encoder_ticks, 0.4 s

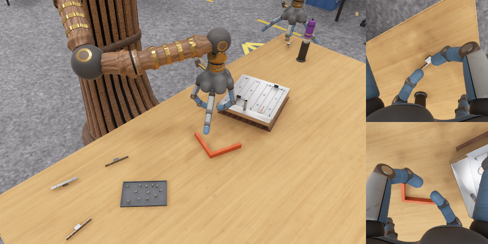R joints 27 58 -81 93 58 -99 27, 677 -36 860, 0 -1 -100, 83 56 0, 28, tips 0 -24 163, 142 0 161, 0 24 163, -146 0 158. L joints 91 70 -97 78 72 -79 -80, 506 774 799, -1 0 -100, -35 94 0, 29, tips 0 24 163, 146 0 158, 0 -24 163, -144 0 160. Torso joints 357. Base. Camera 1263 -748 1630, -53 51 -68, 69 73 0
2357,2706,1126,3103,2703,925,2353,28,0,-24,163,142,0,161,0,24,163,-146,0,158,3083,2845,940,2930,2864,1150,1138,29,0,24,163,146,0,158,0,-24,163,-144,0,160,357,0,0,2048

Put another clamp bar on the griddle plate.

2473,2717,1083,3139,2719,940,2193,28,0,-23,163,146,0,157,0,24,162,-146,0,158,3082,2843,939,2928,2863,1152,1137,29,0,25,163,146,0,158,0,-24,163,-147,0,157,359,0,0,2048
